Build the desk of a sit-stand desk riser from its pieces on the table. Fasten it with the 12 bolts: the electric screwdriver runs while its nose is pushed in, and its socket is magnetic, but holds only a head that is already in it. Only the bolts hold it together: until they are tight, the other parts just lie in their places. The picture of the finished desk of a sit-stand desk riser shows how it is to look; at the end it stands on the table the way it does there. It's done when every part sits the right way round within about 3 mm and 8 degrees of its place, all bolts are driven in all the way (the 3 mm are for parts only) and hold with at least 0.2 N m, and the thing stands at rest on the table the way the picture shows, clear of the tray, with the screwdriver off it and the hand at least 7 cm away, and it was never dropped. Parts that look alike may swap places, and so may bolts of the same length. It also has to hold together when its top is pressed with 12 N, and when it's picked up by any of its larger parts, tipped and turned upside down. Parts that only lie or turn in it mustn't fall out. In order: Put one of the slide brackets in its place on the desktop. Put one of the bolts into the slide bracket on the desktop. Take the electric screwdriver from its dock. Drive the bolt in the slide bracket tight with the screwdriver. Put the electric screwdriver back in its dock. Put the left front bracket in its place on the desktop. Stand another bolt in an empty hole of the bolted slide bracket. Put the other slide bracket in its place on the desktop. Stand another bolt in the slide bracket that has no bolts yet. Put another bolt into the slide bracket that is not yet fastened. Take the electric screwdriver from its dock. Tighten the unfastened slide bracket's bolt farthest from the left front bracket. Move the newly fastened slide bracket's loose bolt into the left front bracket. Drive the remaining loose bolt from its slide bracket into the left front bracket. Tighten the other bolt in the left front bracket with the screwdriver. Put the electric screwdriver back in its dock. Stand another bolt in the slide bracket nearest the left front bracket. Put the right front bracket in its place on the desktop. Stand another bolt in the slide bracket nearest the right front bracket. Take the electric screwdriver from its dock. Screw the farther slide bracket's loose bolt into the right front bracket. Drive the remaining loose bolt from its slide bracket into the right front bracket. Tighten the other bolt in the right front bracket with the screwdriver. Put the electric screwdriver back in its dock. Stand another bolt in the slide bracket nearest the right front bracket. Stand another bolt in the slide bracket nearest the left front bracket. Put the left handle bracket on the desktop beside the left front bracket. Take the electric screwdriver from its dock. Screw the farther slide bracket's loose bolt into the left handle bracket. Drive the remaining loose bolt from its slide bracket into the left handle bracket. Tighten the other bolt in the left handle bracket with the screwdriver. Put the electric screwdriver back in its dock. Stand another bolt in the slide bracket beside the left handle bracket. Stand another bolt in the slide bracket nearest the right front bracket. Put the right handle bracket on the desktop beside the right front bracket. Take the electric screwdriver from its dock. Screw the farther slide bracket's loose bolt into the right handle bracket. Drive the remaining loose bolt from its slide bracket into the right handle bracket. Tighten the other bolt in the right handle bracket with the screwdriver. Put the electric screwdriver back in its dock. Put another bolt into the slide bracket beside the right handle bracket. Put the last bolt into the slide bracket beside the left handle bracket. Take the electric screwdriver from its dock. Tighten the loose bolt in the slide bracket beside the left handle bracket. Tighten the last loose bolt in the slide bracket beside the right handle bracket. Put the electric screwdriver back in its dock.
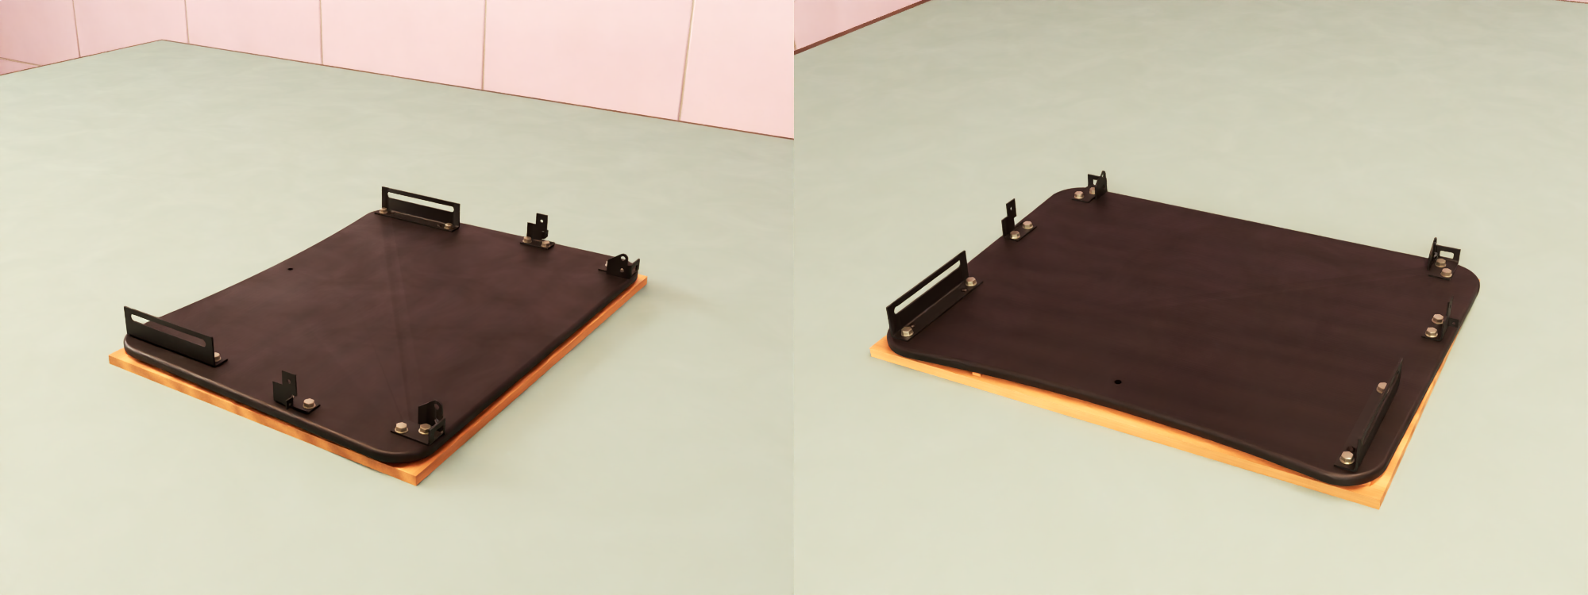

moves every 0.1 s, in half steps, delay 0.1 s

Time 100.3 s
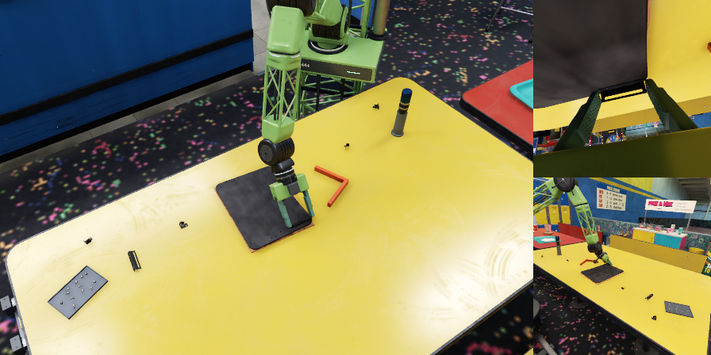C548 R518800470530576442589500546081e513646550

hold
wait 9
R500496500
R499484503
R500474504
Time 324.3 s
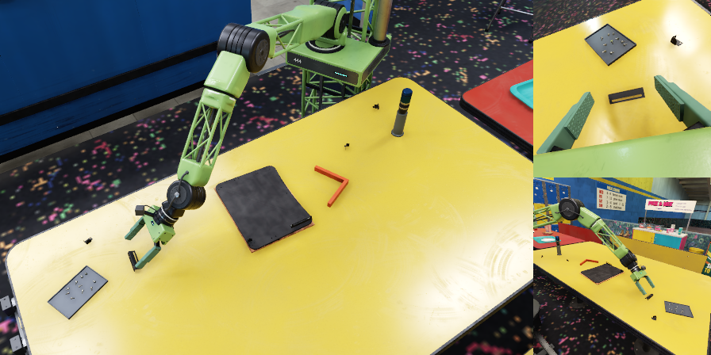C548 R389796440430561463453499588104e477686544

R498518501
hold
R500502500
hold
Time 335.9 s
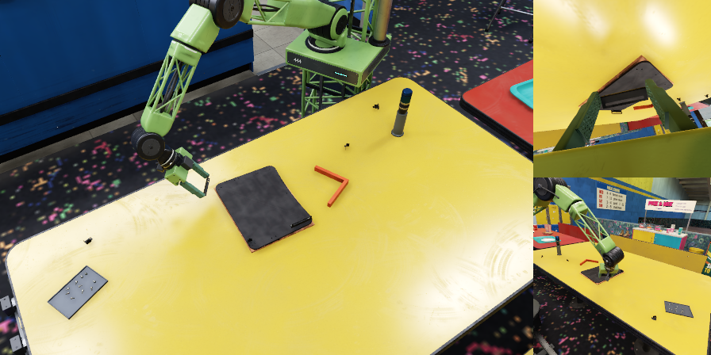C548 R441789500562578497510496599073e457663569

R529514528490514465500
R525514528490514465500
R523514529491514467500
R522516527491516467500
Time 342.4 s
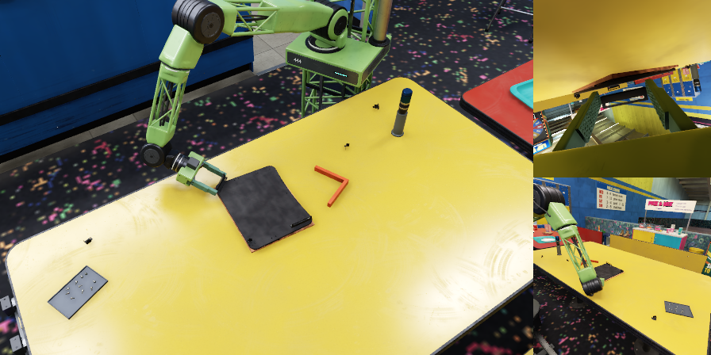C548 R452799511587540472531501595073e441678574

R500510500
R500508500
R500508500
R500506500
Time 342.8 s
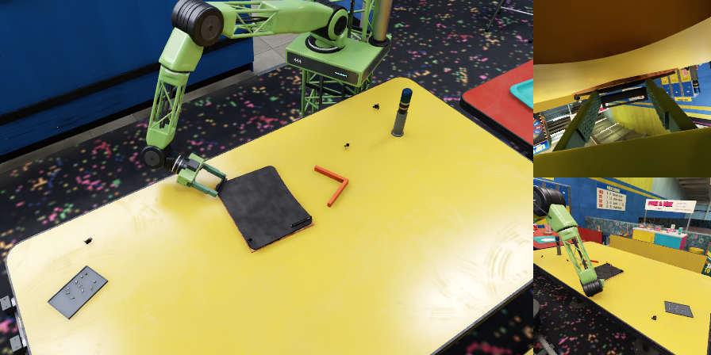C548 R452802511587540472530500595073e441680574

R500504500
R500502500
R500504500
hold
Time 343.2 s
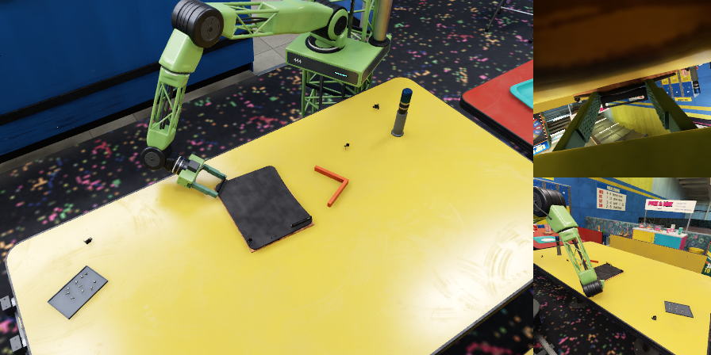C548 R452802511587540472530501595073e440681573

R500504500
hold
R500500500500500500500
hold
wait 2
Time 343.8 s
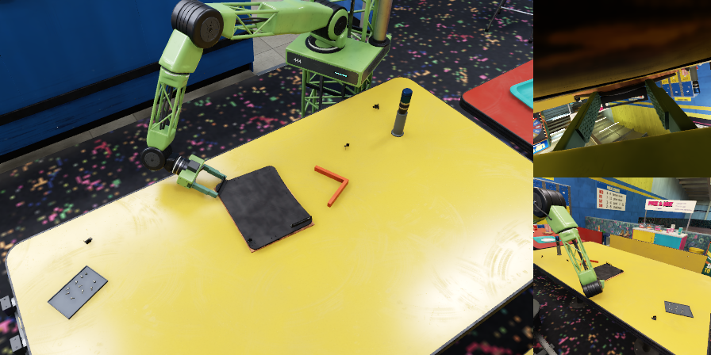C548 R452803511587540472530501595073e440681573

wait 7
R499500498
R499502498
R500502500501500502514
R500502500503500501507
R500502500
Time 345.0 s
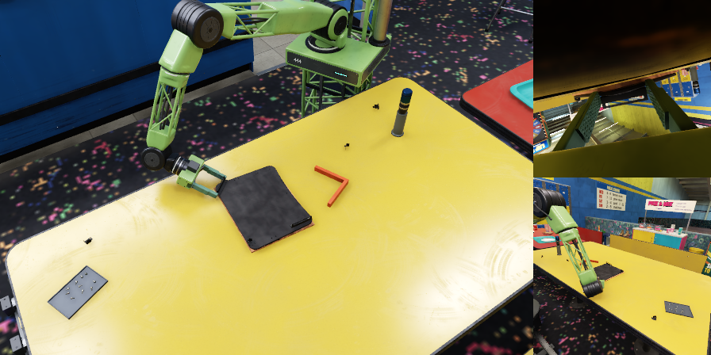C548 R451803511587540472530501595078e440681573

hold
hold
hold
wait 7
R498496501
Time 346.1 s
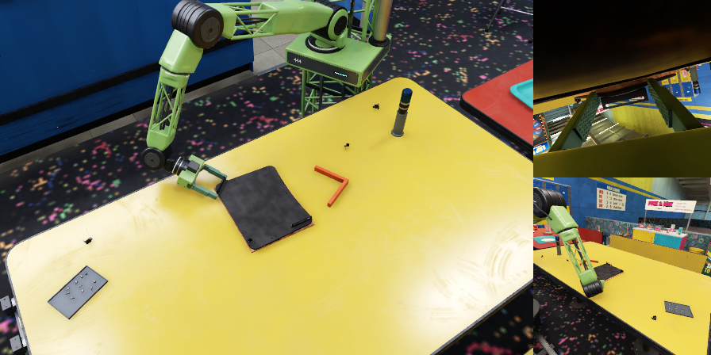C548 R451803511587540473530500595081e440681573

R496486502
R495474503
R496464502
R498464501
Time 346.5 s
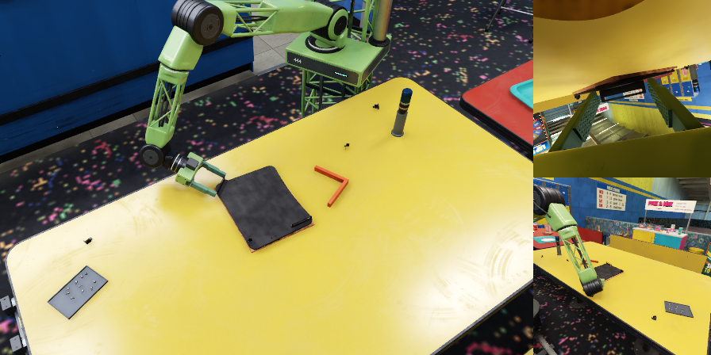C548 R451799512587540473530500595081e441679574

R500470500
R500482500
R502492499
hold
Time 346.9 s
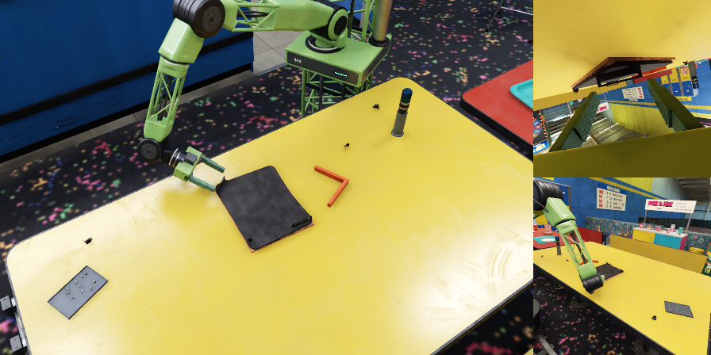C548 R451793512587540473530500595081e442674576

hold
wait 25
R500498500498498501503
R500494500497494504503
R500492500495488509492
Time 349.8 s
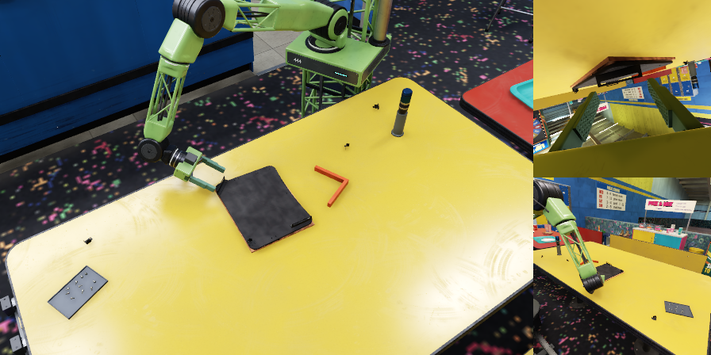C548 R451793512587540473529501596081e442674576

R502490499493480512500
R501490502492472515486
R501490502491470518500
R501490502489470519495
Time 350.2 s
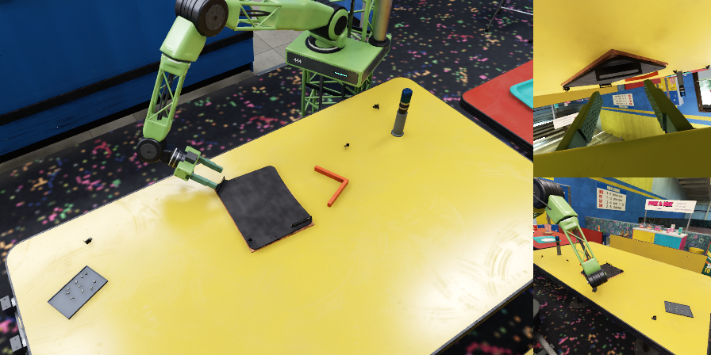C548 R451791512587547483515507599066e445672574

R503490501489468519500
R501494502492468520494
R500494500492468520500
R500496500492468520494
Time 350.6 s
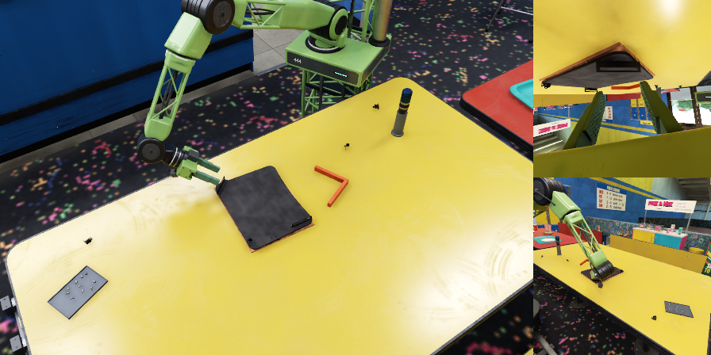C548 R451789512582558499490515598055e451668571

R500498500491468518500
R501498502491468518494
R501500502492468520500
R500500500492470520494
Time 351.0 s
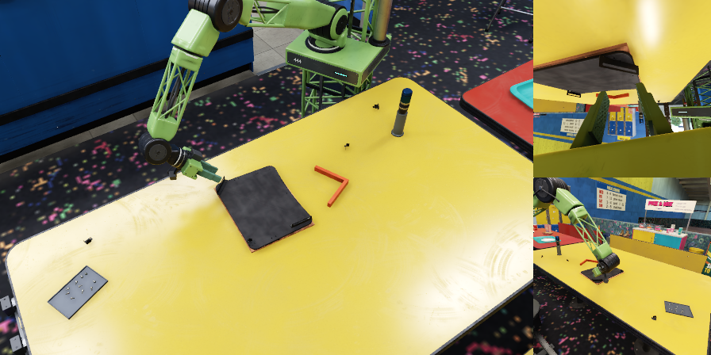C548 R451789512571569513465519592042e457665568

R498502501491470518500
R498506501491468518497
R498506501492468520500
R499504498492468520500
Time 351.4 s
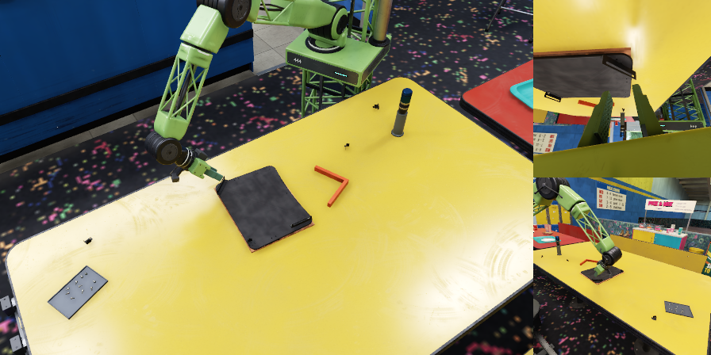C548 R451790513557579523442519580034e464661565

R499506498492468520500
R499510498492468520500
R499510498492468520500
R499510498491468518500
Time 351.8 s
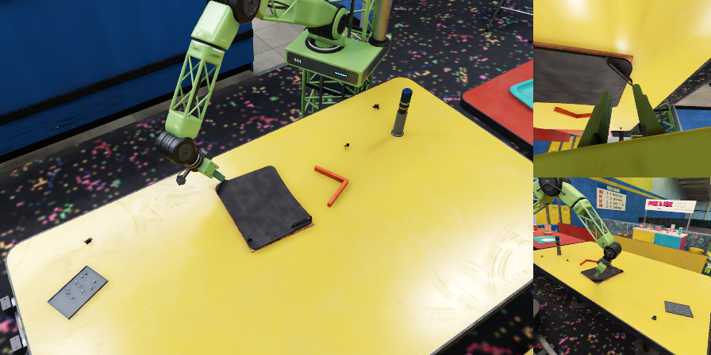C548 R451791513539587529423514562033e472656563

R499512498491468518500
R499514498493470517500
R499512498494472516500
R499512498495478513500
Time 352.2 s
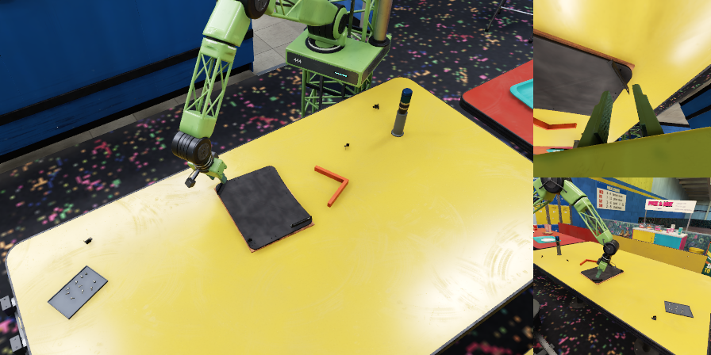C548 R451794512520593530409506542033e479652562

R500510500495484509500
R498506501498490505500
R500502500499496503500
hold
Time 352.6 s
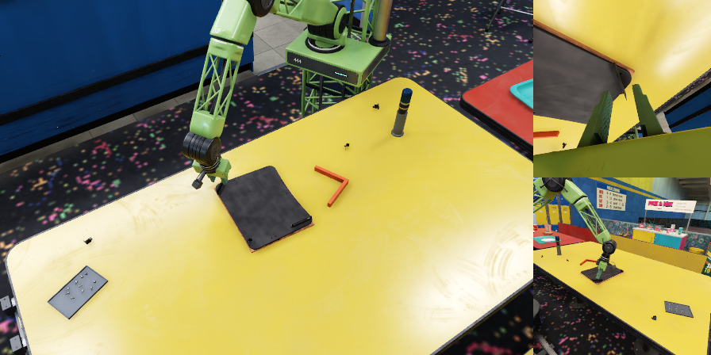C548 R450796512510595530404501530033e482651561

R500500500
hold
hold
hold
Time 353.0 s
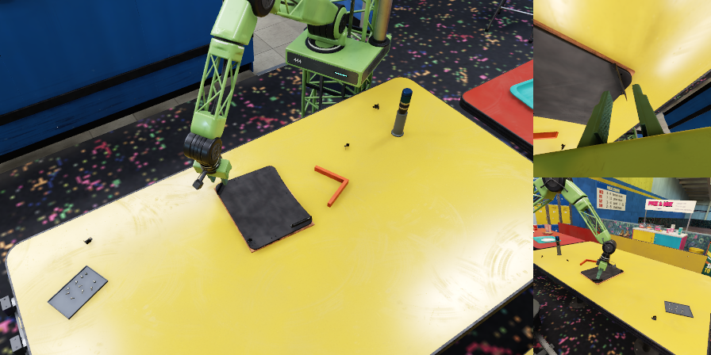C548 R450796512509595529404500529033e483651561

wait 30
R498504501500500500486
R499514503
R500522504500500500475
R501526506
R500526504
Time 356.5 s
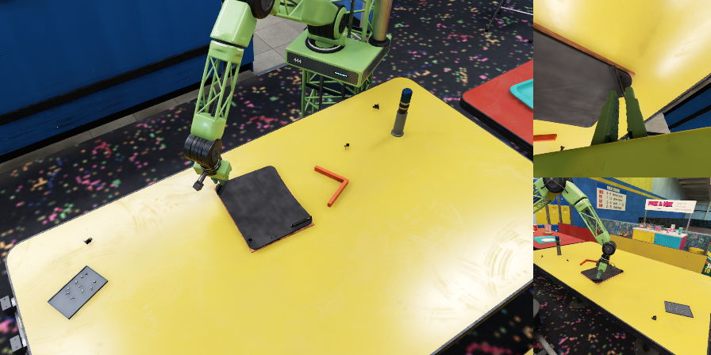C548 R450799513509595529404500529006e482652560

R500522504
R502514504
hold
hold
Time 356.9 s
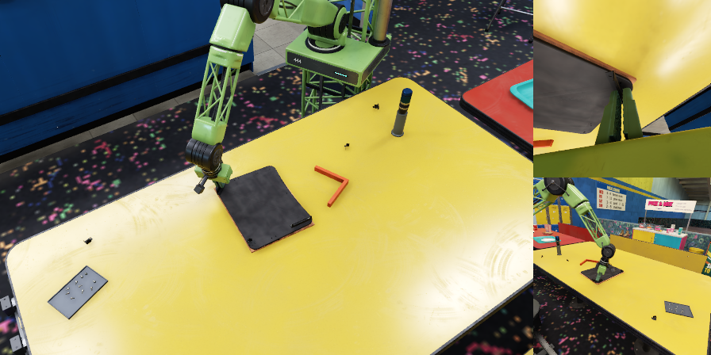C548 R450803514509595529404500529006e481655559

R500500500500500500494
hold
hold
hold
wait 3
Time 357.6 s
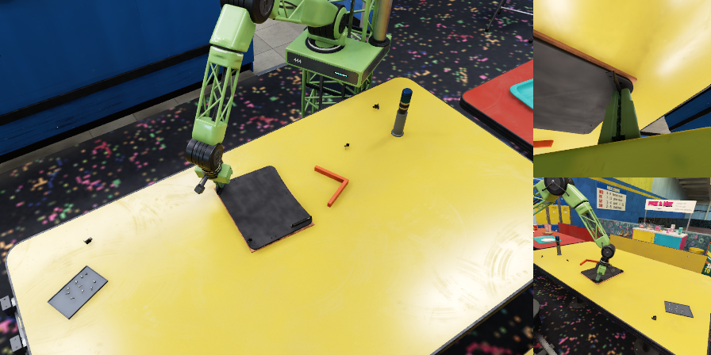C548 R451803514509595529404500529001e481655559

hold
hold
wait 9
R500496500
R503484501500502500500
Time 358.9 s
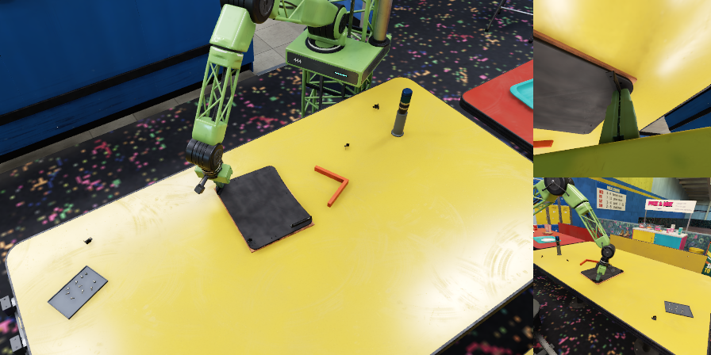C548 R451803514509595529404500529000e481655559

R509470505498506501500
R526462517498516501500
R542458527498526501500
R554462530496534500500
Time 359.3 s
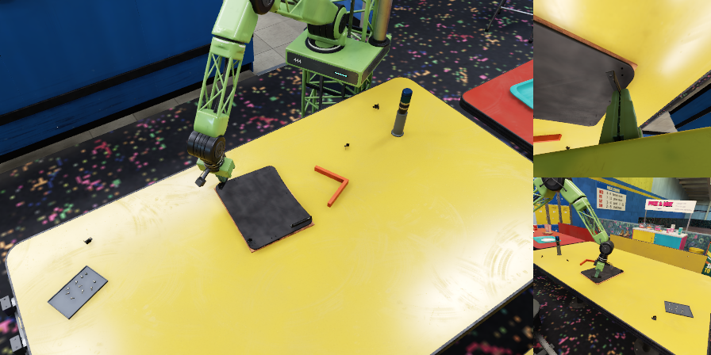C548 R454797516511596527407500537000e483649562

R558468532496536500500
R560476533497536499500
R560484533499536498500
R560494533499536498500
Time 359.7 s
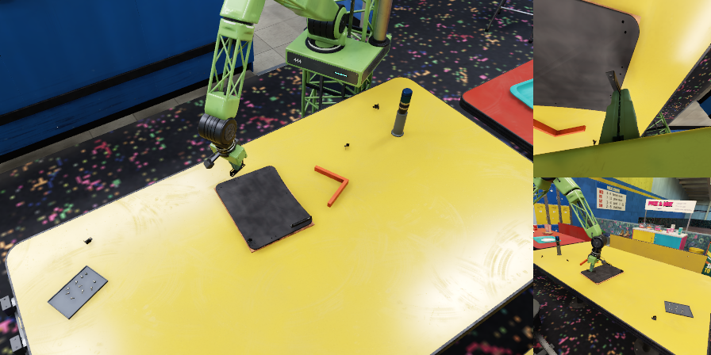C548 R467791523517596521420501560000e488638568

R560502533500536496500
R559508531500536496500
R555516531501534497500
R550520529503530496500
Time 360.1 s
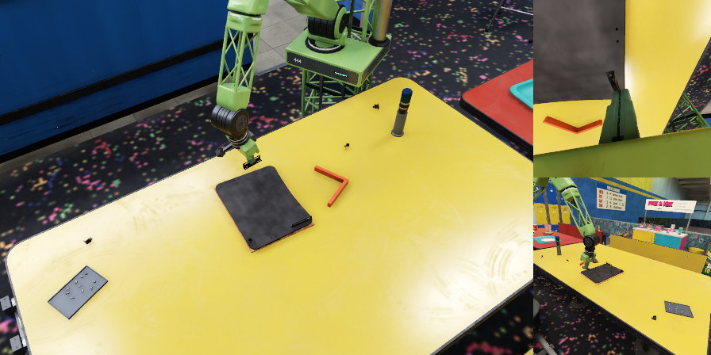C548 R480792530524596515440502580000e492632571

R541524525503526496500
R527526516503516496500
R515524508502508499500
R506514504
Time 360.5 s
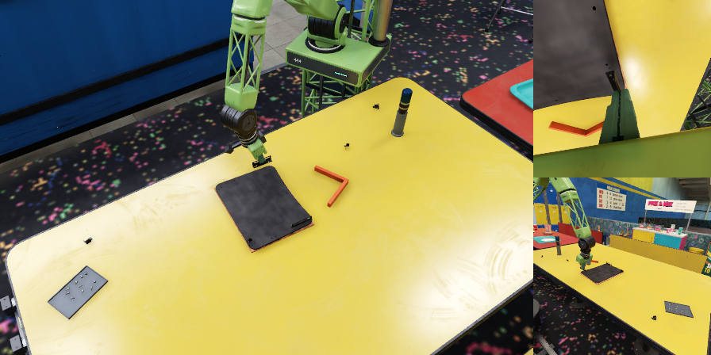C548 R488797534528595513453502588000e493632570

hold
R499500498
hold
R500500500
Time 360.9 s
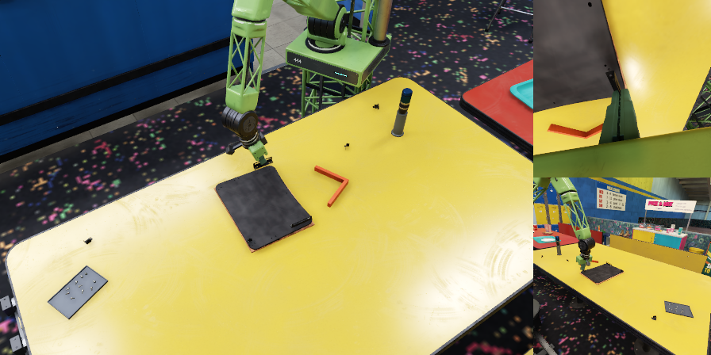C548 R488798534528595513454501589000e493633569

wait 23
R499502498
R500504496
R499506494
R499508494
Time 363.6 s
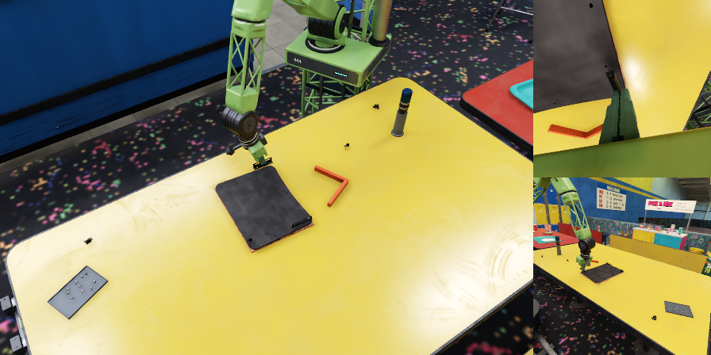C548 R488798534528595513454501589000e493634569

R500508496
R502508495
R501508497
R501510497
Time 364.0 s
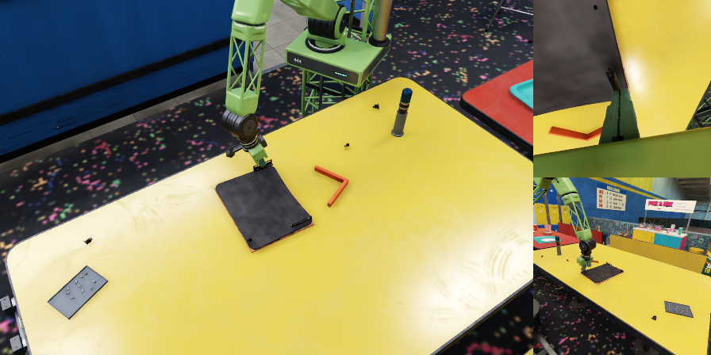C548 R488800533528595513454501589000e493635568

R499510498
R499510498
R498508501
hold
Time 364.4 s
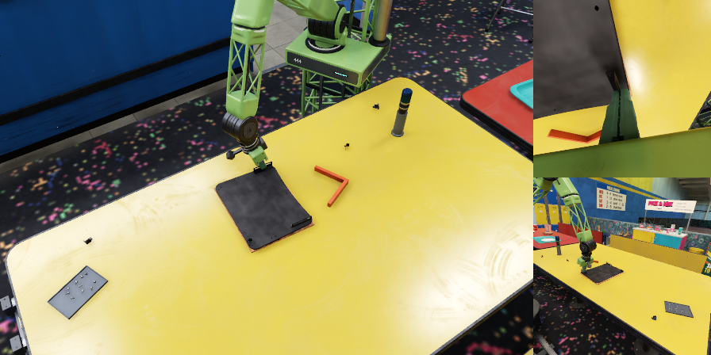C548 R488802532528595513454501589000e492637566

R500502500
R500504500
hold
R500500500
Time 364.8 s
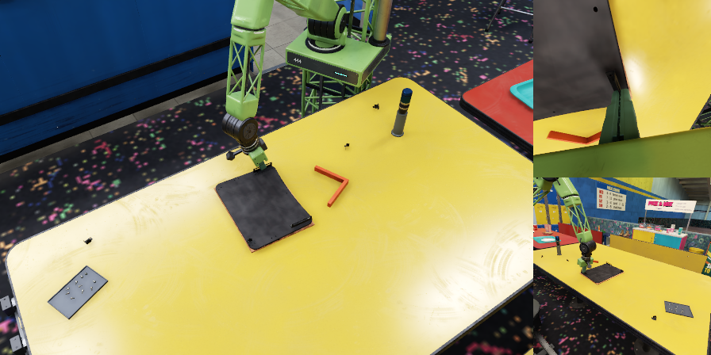C548 R488803532528595513454501589000e492638566

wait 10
R500502500
hold
R502502499
hold
R501502502
R499502503
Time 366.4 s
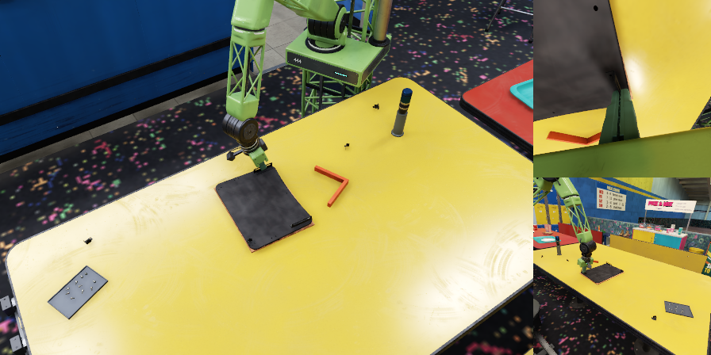C548 R488803532528595513454501589000e492638566

R498502501
hold
hold
R499500498
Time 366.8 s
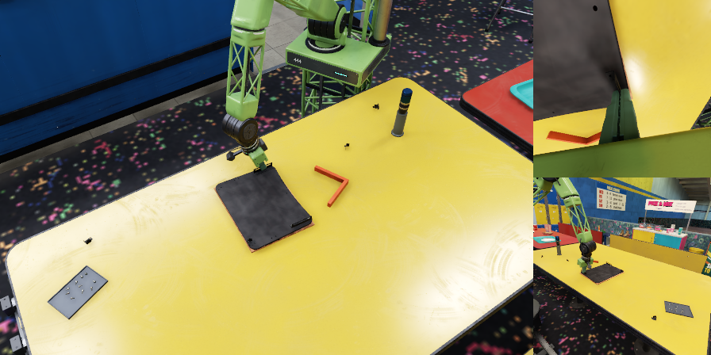C548 R488803532528595513454502589000e492638566

hold
R502500499
hold
R501500502
hold
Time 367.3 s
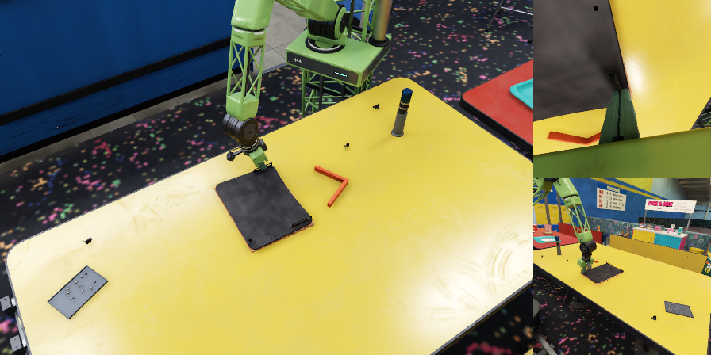C548 R488803532528595513454501589000e492638566

R500500500
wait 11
R500502500500500500514
R500502500500500500503
hold
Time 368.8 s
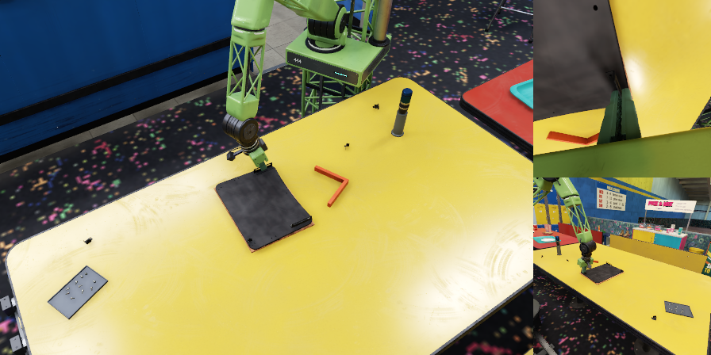C548 R488804532528595513454501589014e492638566

hold
hold
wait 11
R498494501
R497484499
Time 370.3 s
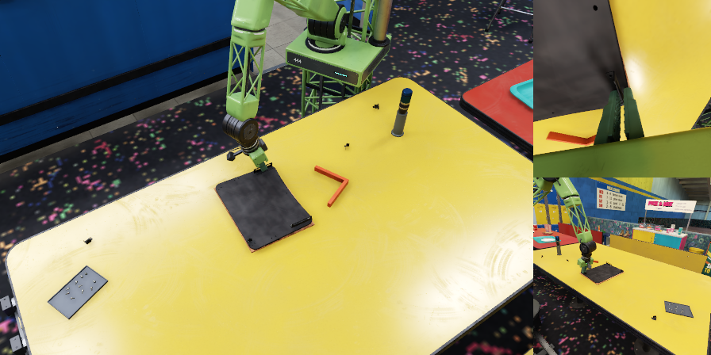C548 R488804532528595513454501589008e492638566

R497478499
R497478499
R500484500
R500492500
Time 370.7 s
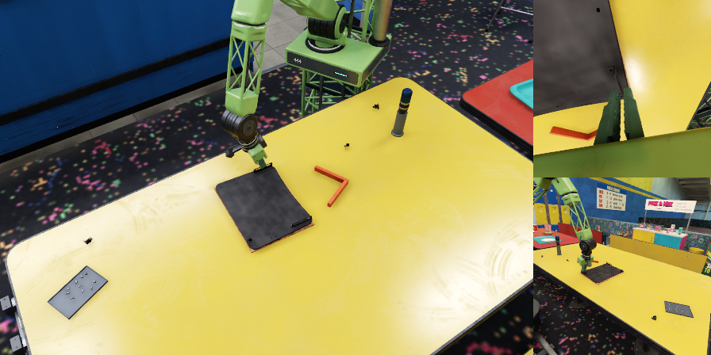C548 R488799532528595513454502589008e493635568

hold
hold
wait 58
R500498500
R500490500
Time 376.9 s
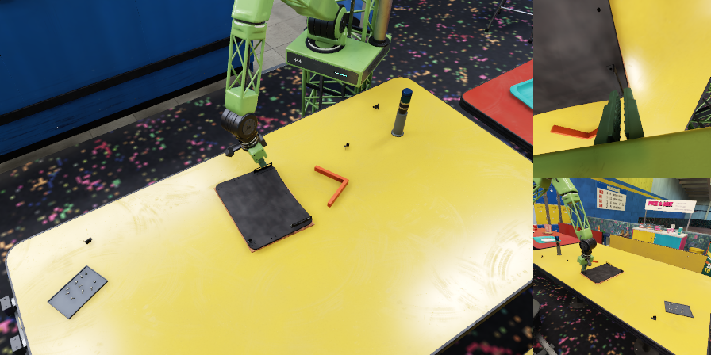C548 R488799532528595513454501589008e493635568

R500478500
R500460500
R500448500
R501448502
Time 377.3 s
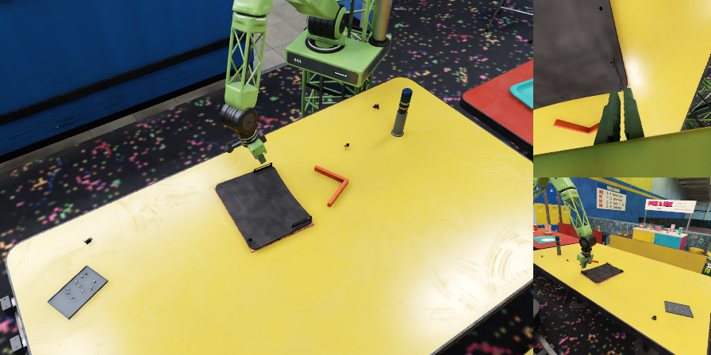C548 R488792532528595513454501589008e494631571

R500454500
R500464500
R500472500
R500486500
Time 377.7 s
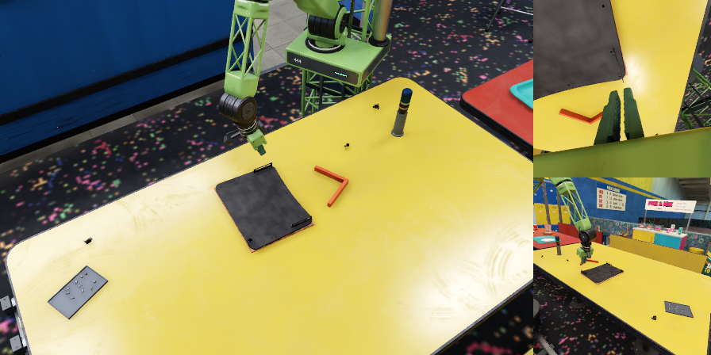C548 R488783532528595513454501589008e497624576

hold
hold
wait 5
B503498501
B513494504
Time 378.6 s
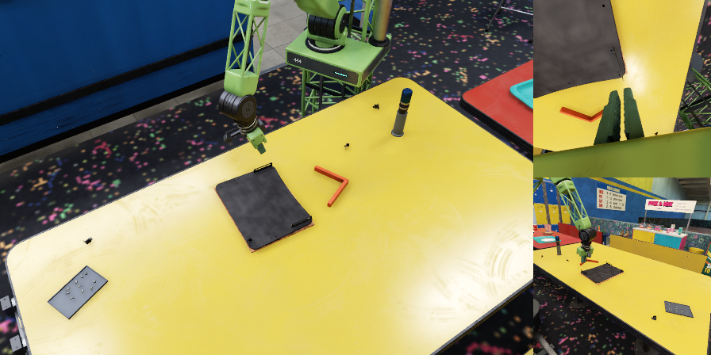C548 R488782532528595513454501589008e497623577

B528487508
B540480511
B546477513
B545477513
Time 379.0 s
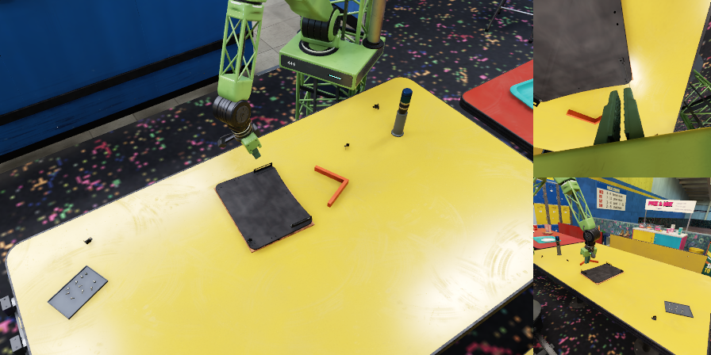C548 R482782525527595513452501588008e490623570

B538480511
B526487508
B510495504
R503498501
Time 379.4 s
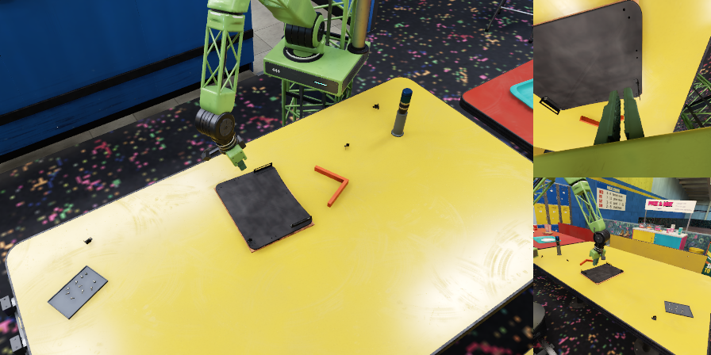C548 R471782512527595515449501586008e479623558

hold
hold
hold
hold
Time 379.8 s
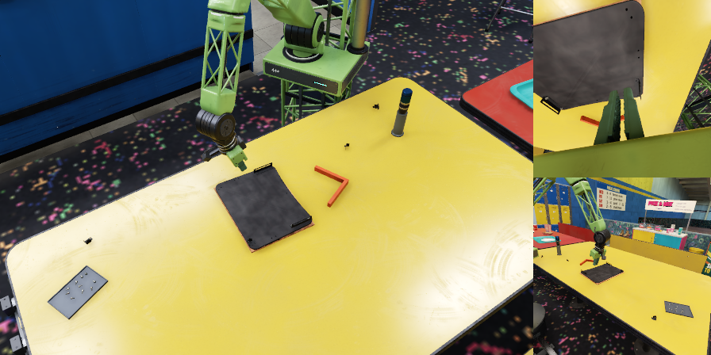C548 R472782513527595515449501586008e479623558

hold
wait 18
R499500498
R493496495499494503500
R483490488495488504500
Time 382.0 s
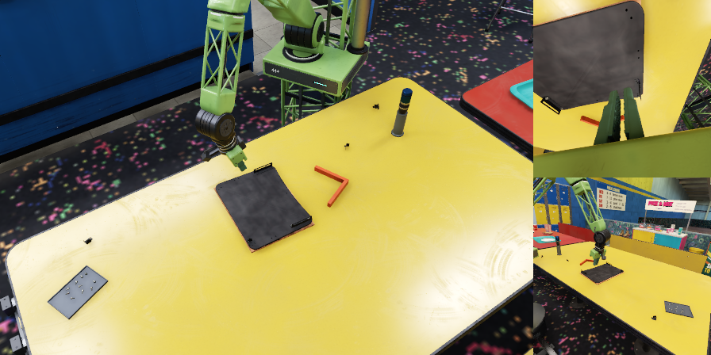C548 R472782512527595514449501586008e479623558

R471488481493480508500
R461488474492474511505
R458488467491468513500
R454486464492466515503
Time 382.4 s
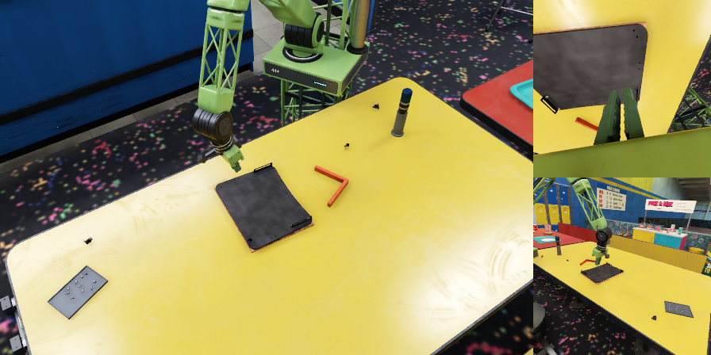C548 R466780509520597513437502578008e479623558

R451488463492466515500
R449490462494466516505
R449492462494464516500
R451494463494464516500
